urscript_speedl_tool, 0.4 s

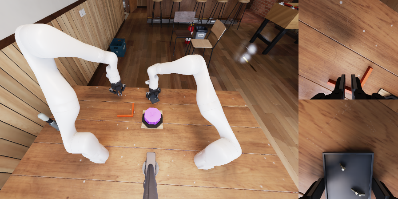R 36 803 662, 0 100 0, 89 0 46, 80. L -238 658 579, 0 100 0, 89 0 46, 11. Camera 819, 0 79 62, 100 0 0

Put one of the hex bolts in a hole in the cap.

speedl(in_tool([-0.001, -0.001, -0.005, 0.00, 0.00, 0.00]), a=5) # right
rq_move(0) # right
speedl(in_tool([0.000, 0.000, 0.000, 0.00, 0.00, 0.00]), a=5) # left
rq_move(223) # left
